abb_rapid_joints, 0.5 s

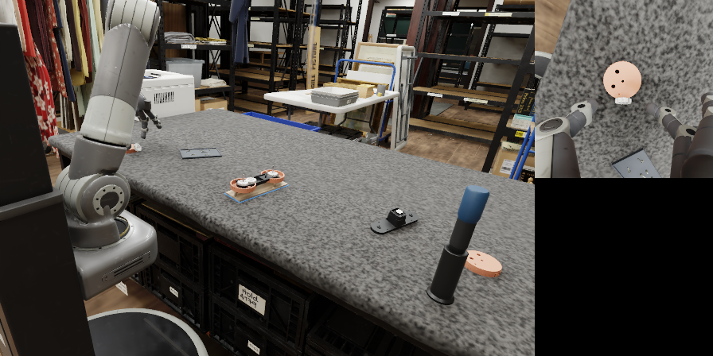R joints -1 21 56 101 -39 72 16, 414 395 54, 5 10 -99, 89 45 9, 84, tips 0 -57 177, 30 122 158, 0 50 178, -30 124 158. Torso joints 464. Base. Camera -236 -680 427, 75 53 -40, 60 -80 7
MoveAbsJ [-1.5,20.9,56.0,101.3,-38.5,71.9,16.2], vmax, fine, tool0;
g_MoveTo 83.8;
Set_thumb [0.0,-57.4,177.3];
Set_index [30.3,122.4,158.5];
Set_middle [0.0,49.7,178.0];
Set_ring [-30.3,123.5,157.8];
Set_torso [464.2];
Set_base [0.0,0.0,0.0];

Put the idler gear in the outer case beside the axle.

MoveAbsJ [-25.4,31.7,47.1,88.0,-73.5,105.8,21.8], vmax, fine, tool0;
g_MoveTo 57.7;
Set_thumb [0.0,-42.6,176.1];
Set_index [30.3,125.1,156.5];
Set_middle [0.0,36.1,178.1];
Set_ring [-30.3,124.5,156.8];
